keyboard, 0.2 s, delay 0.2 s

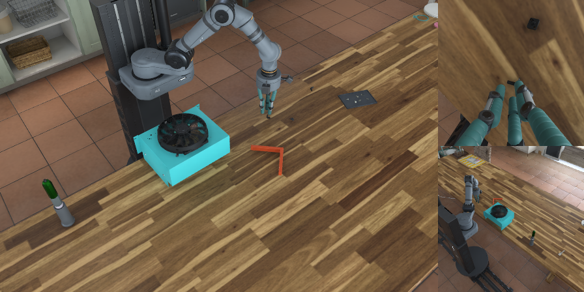R 163 1166 1324, 0 100 0, 72 0 -70, 20. Base. Camera 1205, -3 72 69, 100 4 0

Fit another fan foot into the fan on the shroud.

> d2 f6
